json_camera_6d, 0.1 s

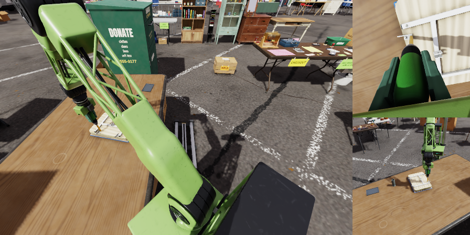R -546 13 876, 0 71 70, 20 -69 69, 33. Base. Camera 790, 0 -71 -71
{"arm": {"position": [-0.546, 0.013, 0.876], "rotation": [-0.979, -0.146, 0.142, 0.204, -0.689, 0.695], "gripper": 0.033}, "base": [0.000, 0.000, 0.000]}

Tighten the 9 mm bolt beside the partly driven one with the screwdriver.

{"arm": {"position": [-0.546, 0.012, 0.874], "rotation": [-0.979, -0.146, 0.143, 0.204, -0.688, 0.696], "gripper": 0.000}, "base": [0.000, 0.000, 0.000]}
